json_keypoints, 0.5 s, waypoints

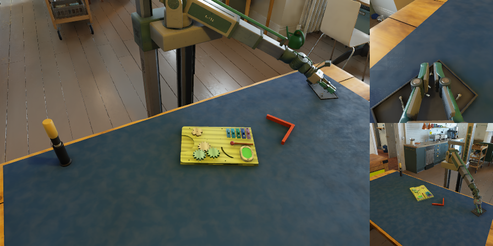R 612 608 31, 75 47 -47, 53 -85 0, 9. Base. Camera 1313 -603 872, -66 33 -67, 45 89 0
{"arm": {"points": [522.6, 551.2, 86.9, 604.5, 620.0, 30.6, 619.8, 595.8, 30.6]}, "base": [0.0, 0.0, 0.000]}

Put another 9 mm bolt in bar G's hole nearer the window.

{"arm": {"points": [523.6, 552.9, 75.8, 606.2, 621.5, 20.3, 621.9, 596.7, 20.7]}}
